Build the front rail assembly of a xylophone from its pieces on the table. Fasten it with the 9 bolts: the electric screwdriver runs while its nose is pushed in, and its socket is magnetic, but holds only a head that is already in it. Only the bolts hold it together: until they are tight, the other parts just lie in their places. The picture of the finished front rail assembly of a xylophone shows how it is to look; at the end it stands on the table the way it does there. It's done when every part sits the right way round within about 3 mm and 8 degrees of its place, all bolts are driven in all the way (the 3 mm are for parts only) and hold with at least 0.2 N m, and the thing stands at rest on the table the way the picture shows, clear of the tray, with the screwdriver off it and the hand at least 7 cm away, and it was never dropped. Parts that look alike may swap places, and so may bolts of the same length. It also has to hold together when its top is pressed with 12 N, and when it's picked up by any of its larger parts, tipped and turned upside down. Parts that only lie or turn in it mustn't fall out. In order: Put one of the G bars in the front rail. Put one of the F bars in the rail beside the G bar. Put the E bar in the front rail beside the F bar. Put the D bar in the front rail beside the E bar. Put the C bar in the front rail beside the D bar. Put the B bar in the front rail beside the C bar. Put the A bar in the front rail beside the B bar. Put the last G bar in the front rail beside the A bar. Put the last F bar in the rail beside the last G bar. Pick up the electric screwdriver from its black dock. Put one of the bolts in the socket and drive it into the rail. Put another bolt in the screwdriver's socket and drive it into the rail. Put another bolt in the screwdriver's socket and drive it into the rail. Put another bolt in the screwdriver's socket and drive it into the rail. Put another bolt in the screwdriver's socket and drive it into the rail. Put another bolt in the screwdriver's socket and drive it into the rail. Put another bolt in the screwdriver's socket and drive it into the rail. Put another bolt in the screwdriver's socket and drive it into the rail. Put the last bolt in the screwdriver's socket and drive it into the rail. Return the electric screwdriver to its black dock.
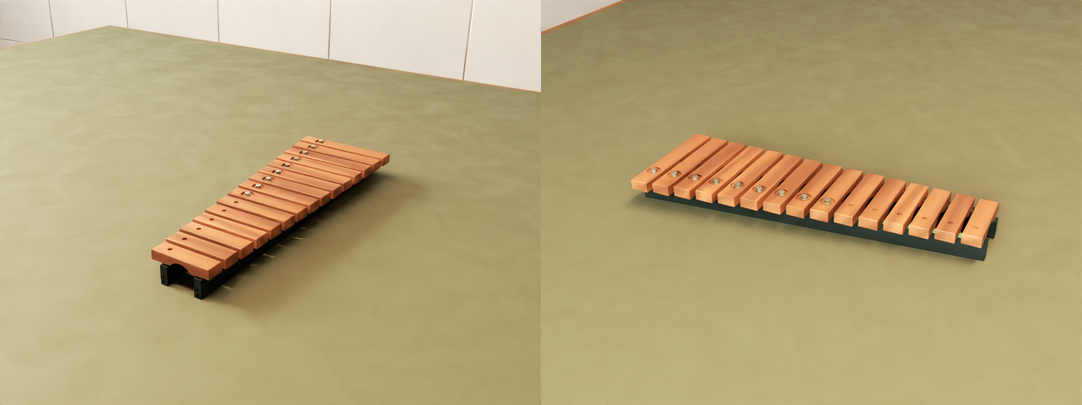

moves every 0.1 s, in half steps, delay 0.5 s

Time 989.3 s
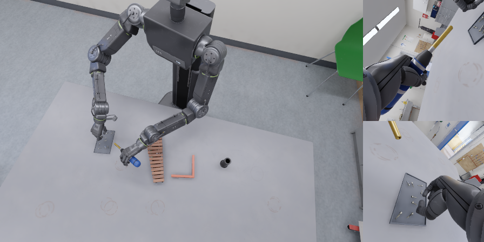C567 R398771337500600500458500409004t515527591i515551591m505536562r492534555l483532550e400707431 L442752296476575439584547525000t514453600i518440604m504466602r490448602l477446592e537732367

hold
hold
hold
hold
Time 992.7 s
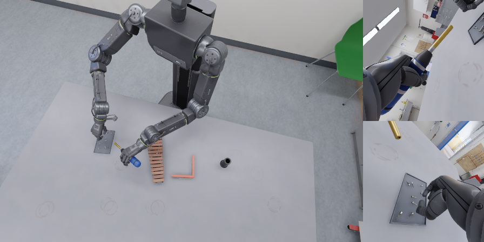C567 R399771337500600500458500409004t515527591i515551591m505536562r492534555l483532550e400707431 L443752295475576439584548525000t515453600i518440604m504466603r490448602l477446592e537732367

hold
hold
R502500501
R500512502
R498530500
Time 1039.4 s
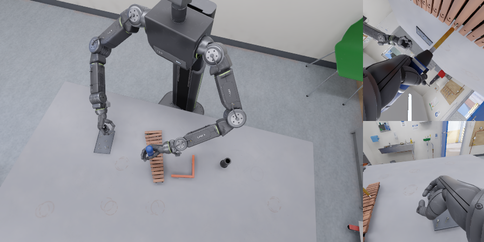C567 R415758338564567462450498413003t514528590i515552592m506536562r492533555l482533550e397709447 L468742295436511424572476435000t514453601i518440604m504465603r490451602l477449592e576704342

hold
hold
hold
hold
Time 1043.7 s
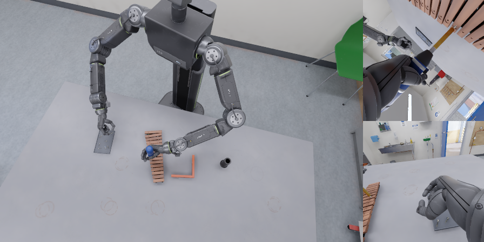C567 R415758338564567462450498413003t514528590i515552592m506536562r492533555l482533550e397709447 L468743295436511424572476435000t514453601i518440604m504465603r490451602l477449592e576706342

Lt500486493
hold
hold
hold
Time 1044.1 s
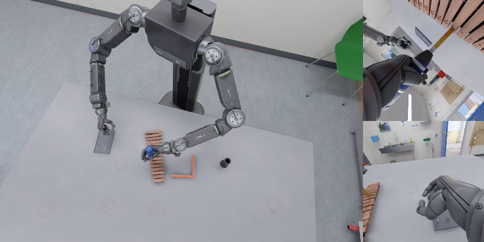C567 R415758338564567462450498413003t514528590i515552592m506536562r492533555l482533550e397709447 L467743295436511424572476435000t514454601i518440604m504465603r490451602l477449592e576706343

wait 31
Lm501507496
L500500502
L500502502t499487494m501506497
L501504504i500504499m501504498
L501504504m501504499
L501504504t501486493m501503499
L500504502
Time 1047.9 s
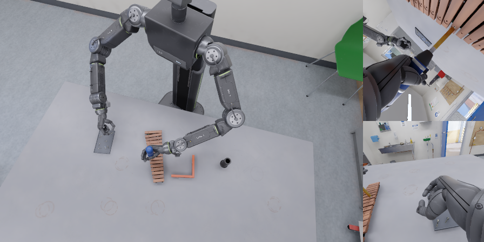C567 R415758338564567462450498413003t514528590i515552592m506536562r492533555l482533550e397709447 L467744295436512424572476435000t514453601i518440604m504465603r490451602l477449592e576706343

L500504502m501505498
hold
Lm501507496
Lm501510493
L500504502m501511493
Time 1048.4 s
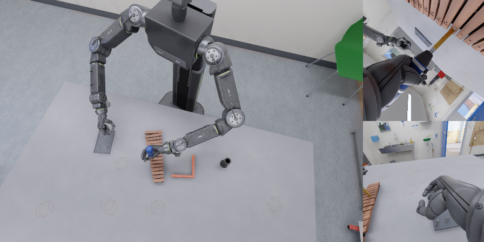C567 R415758339564567462450498413003t514528590i515552592m506536562r492533555l482533550e397709447 L467744295436512424572476435000t513454601i518441603m503465603r490451602l477449592e575706343

Lm501509495
L501504504m501506498
Lm501505498
Lm501506497
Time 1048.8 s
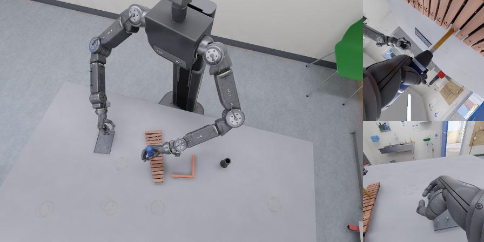C567 R415758339564567462450498413003t514528590i515552592m506536562r492533555l482533550e397709447 L467745295436512424572476435000t515453601i518441603m504463604r490451602l477449592e575706343

hold
hold
L502504501t501487494m501507496
hold
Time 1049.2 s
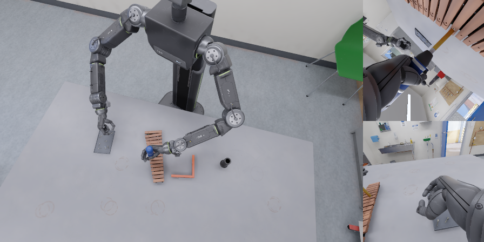C567 R415758339564567462450498413003t514528590i515552592m506536562r492533555l482533550e397709447 L467745295436512424572476435000t513453601i518441603m504465603r490451602l477449592e575707343

hold
Lm501507496
L500504502
Lt501486493
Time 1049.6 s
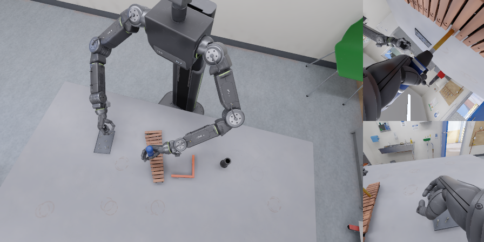C567 R415758339564567462450498413003t514528590i515552592m506536562r492533555l482533550e397709447 L467745295436512424572476435000t513453601i518441603m504465603r490451602l477449592e575707343

hold
hold
hold
hold
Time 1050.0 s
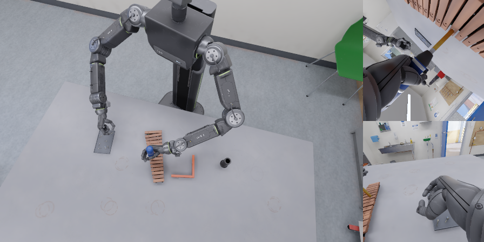C567 R415758339564567462450498413003t514528590i515552592m506536562r492533555l482533550e397709447 L468745295436512424572476435000t514454601i518441603m504465603r490451602l477449592e575707343

hold
hold
hold
hold
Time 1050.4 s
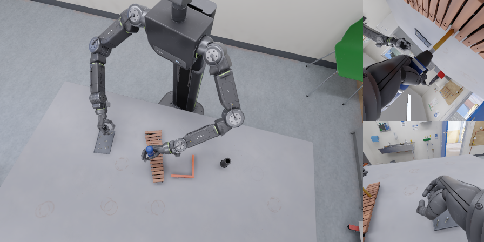C567 R415758339564567462450498413003t514528590i515552592m506536562r492533555l482533550e397709447 L467745295436512424572476435000t514453601i518441603m504465603r490451602l477449592e575707343

L500504502
hold
hold
Lm501507496
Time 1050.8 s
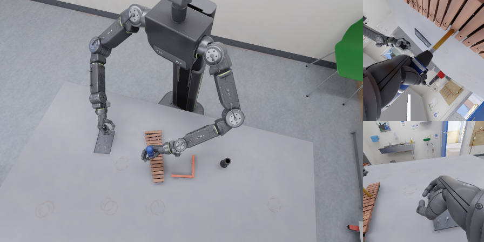C567 R415758339564567462450498413003t514528590i515552592m506536562r492533555l482533550e397709447 L467745295436512424572476435000t514453601i518441603m504465603r490451602l477449592e575707343

hold
hold
hold
hold
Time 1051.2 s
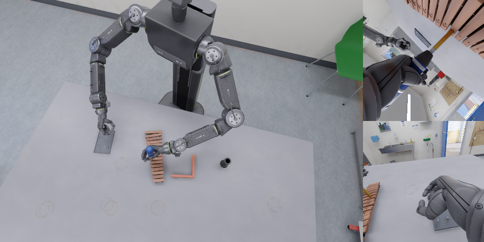C567 R415758339564567462450498413003t514528590i515552592m506536562r492533555l482533550e397709447 L467746295436512424572476435000t514453601i518441603m504465603r490451602l477449592e575707343

L500504502
hold
hold
L502504501i499503500
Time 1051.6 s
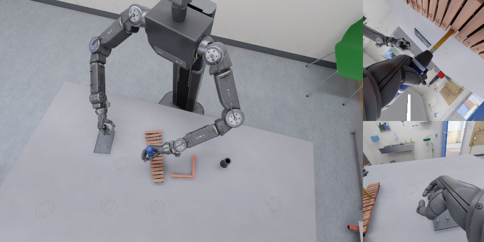C567 R415758339564567462450498413003t514528590i515552592m506536562r492533555l482533550e397709447 L467746295436512424572476435000t514453601i518441603m504465603r490451602l477449592e575707343

hold
L502504501m501508496
hold
L502504501
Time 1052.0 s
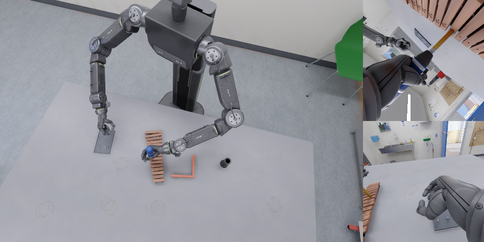C567 R415758339564567462450498413003t514528590i515552592m506536562r492533555l482533550e397709447 L467746295436512424572476435000t514453601i518441603m504465603r490451602l477449592e575707343

Lm501508495
hold
hold
hold
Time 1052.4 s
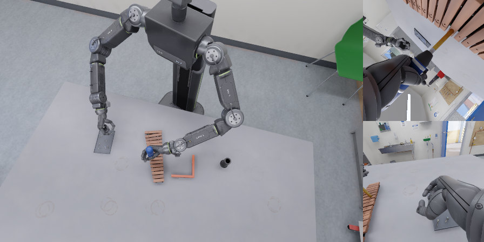C567 R415758339564567462450498413003t514528590i515552592m506536562r492533555l482533550e397709447 L467746295436512424573476436000t514453601i517440604m504465603r490451602l477449592e575708343

hold
L502502501
L502498501
L500494502
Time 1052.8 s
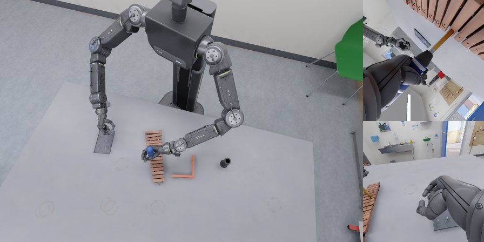C567 R415758339564567462450498413003t514528590i515552592m506536562r492533555l482533550e397709447 L467746295436512424572476435000t514453601i517441604m504466603r490451602l477449592e575708343

L500494502
hold
hold
Lm501507496
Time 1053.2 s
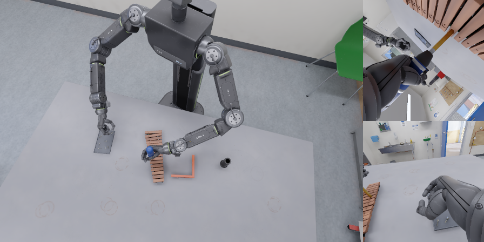C567 R415758339564567462450498413003t514528590i515552592m506536562r492533555l482533550e397709447 L467746295436512424572476435000t514453601i517441604m504466602r490451602l477449592e575708343

hold
hold
hold
hold
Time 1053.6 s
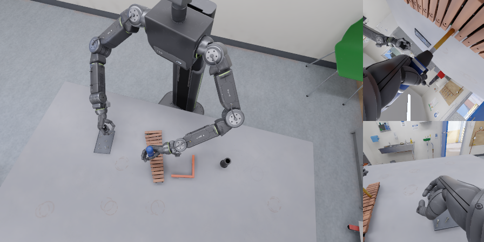C567 R415758338564567462450498413003t514528590i515552592m506536562r492533555l482533550e397709447 L467745295436512424572476435000t514453601i517441604m504466602r490451602l477449592e575707343

hold
Lm501506497
hold
hold
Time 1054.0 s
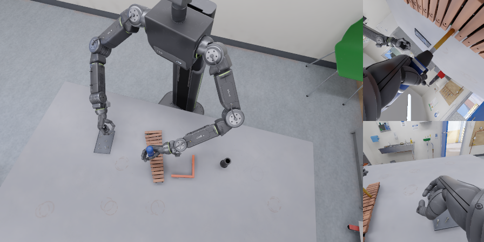C567 R415758338564567462450498413003t514528590i515552592m506536562r492533555l482533550e397709447 L467745295436512424572476435000t514453601i517441604m504466602r490451602l477449592e575707343

Li501503500
hold
hold
hold
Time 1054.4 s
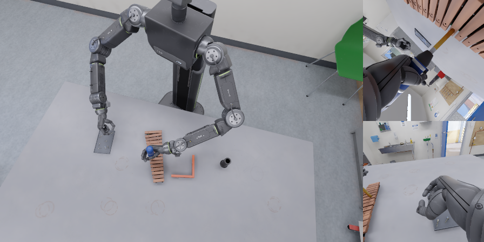C567 R415758338564567462450498413003t514528590i515552592m506536562r492533555l482533550e397709447 L467745295436512424572476435000t514453601i517441604m504466602r490451602l477449592e575707343

hold
hold
hold
hold
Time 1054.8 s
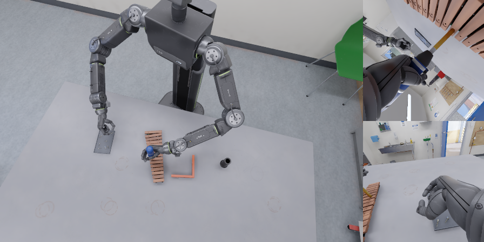C567 R415758338564567462450498413003t514528590i515552592m506536562r492533555l482533550e397709447 L467745295436512424572476435000t514453601i518440604m504465603r490451602l477449592e575707343

hold
Lm501507496
hold
hold
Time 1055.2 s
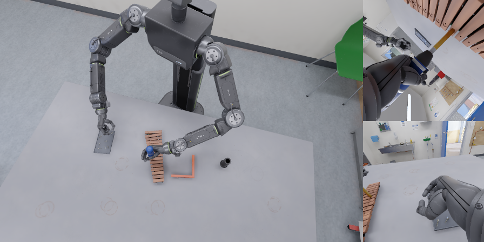C567 R415758338564567462450498413003t514528590i515552592m506536562r492533555l482533550e397709447 L467745295436512424572476435000t514453601i518440604m504465603r490451602l477449592e575707343

hold
L501500498502500501500
L506502490509500504500
L510504481518500508500
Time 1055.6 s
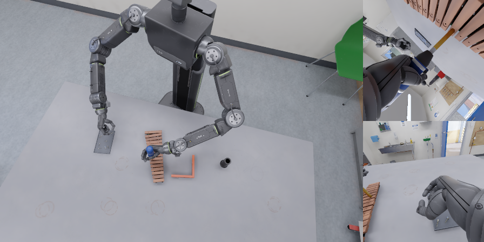C567 R415758338564567462450498413003t514528590i515552592m506536562r492533555l482533550e397709447 L467745295436512424572476435000t514453601i518440604m504465603r490451602l477449592e575707343

L513506470528500511500
L516508465535500514500
L517512463537500515500
L517514463539500515500
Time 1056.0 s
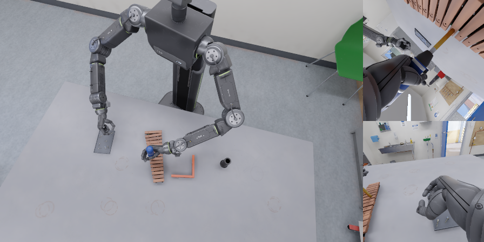C567 R415758339564567462450498413003t514528590i515552592m506536562r492533555l482533550e397709447 L467745295436512424572476435000t514453601i518440604m504465603r490451602l477449592e575707343

L515518463539500515500
L513518464536500513500
L513514470530498511500
L509506477523498509500
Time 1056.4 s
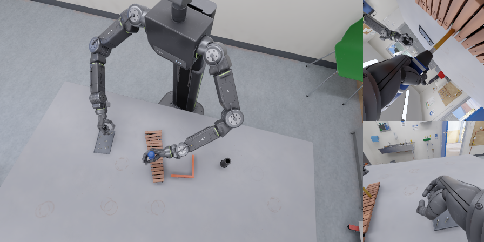C567 R415758339564567462450498413003t514528590i515552592m506536562r492533555l482533550e397709447 L469747291435520427573490432000t514453601i518440604m504465603r490451602l477449592e574707342

L508492483
L506484490
hold
L502492500
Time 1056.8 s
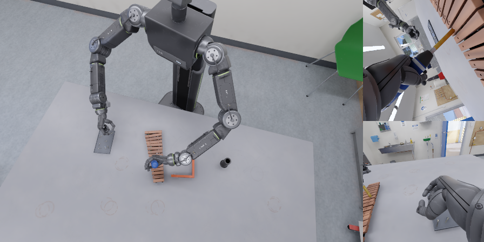C567 R415758338564567462450498413003t514528590i515552592m506536562r492533555l482533550e397709447 L472750284432530433573513433000t514453601i518440604m504466603r490451602l477449592e570707341

hold
L500496502
hold
hold
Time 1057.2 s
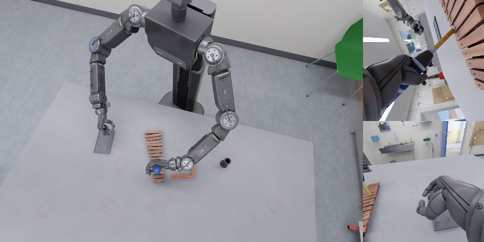C567 R415758338564567462450498413003t514528590i515552592m506536562r492533555l482533550e397709447 L473751281432534435573522435000t514453601i518440604m504466603r490451602l477449592e567707340

hold
hold
hold
hold
hold
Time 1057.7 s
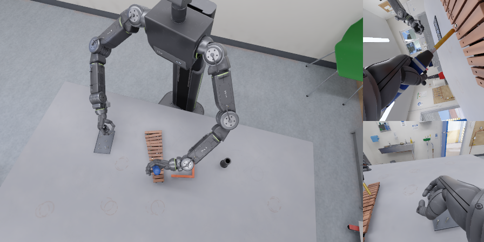C567 R415758338564567462450498413003t514528590i515552592m506536562r492533555l482533550e397709448 L473750280432534435573522435000t514453601i518440604m504466603r490451602l477449592e568706340

hold
hold
hold
hold
hold
hold
Lt499487494
hold
hold
Lt500485493
hold
hold
Lt500485492
hold
hold
Lt500487494
hold
hold
Lt500486493
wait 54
R500500500503500503500 L502486500
R495506497507500511500 L503468497
R488510495511500518500 L499440496504498499500
R484514494514502523500 L490412502509492502500
R480514493517502527500 L476392512515484502500
R480516493518502529500 L465382524520478505500
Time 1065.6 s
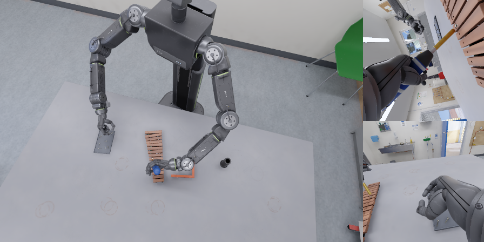C567 R415758338564567462450498413003t514528590i515552592m506536562r492533555l482533550e397709447 L473750280432534435573522435000t514453601i518440604m504466603r490451602l477449592e568706340

R480516493518502529500 L455380532524474506500
R478518493518502529500 L446386539529470507500
R478516493518502529500 L440402540531468507500
R480516493518500529500e506494466 L438424541531468507500
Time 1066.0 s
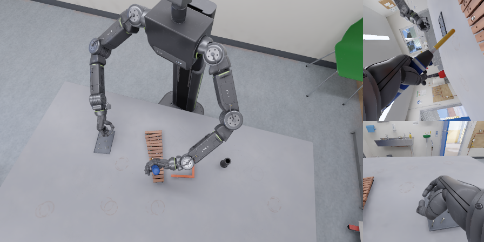C567 R413761337556576467450499413003t514528590i515552592m506536562r492533555l482533550e397709446 L472740280433536434574524438000t514453601i518440604m504466603r490451602l477449592e571702338

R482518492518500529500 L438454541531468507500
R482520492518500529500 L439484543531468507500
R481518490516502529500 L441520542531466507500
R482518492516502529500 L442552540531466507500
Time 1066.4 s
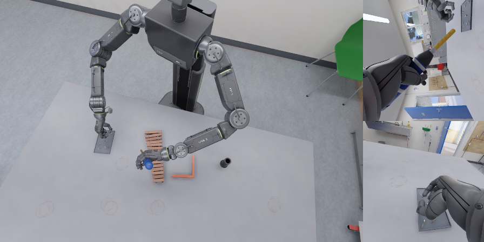C567 R409764336542587475449500414003t514528590i515552592m506536562r492533555l482533550e399709442 L464720284443544430582535455000t514453601i518440604m504466603r490451602l477449592e575694335

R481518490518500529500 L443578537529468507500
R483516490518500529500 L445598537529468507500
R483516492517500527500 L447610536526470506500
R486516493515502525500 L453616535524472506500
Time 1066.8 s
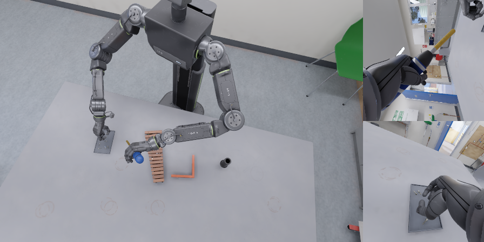C567 R405768335527595484449500414003t514528590i515552592m506536562r492533555l482533550e400708436 L454714290455555429587544479000t514453601i518440604m504466603r490451602l477449592e568692332

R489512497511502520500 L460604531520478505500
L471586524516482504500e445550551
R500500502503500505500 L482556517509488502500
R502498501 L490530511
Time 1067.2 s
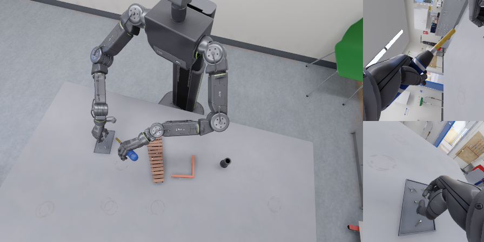C567 R401772333513599493449501414003t514528590i515552592m506536562r492533555l482533550e402709430 L445726295465564432587549501000t514453601i518440604m504466603r490451602l477449592e556706337

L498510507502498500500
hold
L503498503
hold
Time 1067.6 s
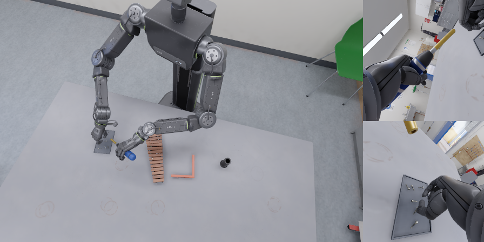C567 R398774332501600500448501414003t514528590i515552592m506536562r492533555l482533550e405709426 L437745300472572437583551522000t514453601i518440604m504466603r490451602l477449592e544719347

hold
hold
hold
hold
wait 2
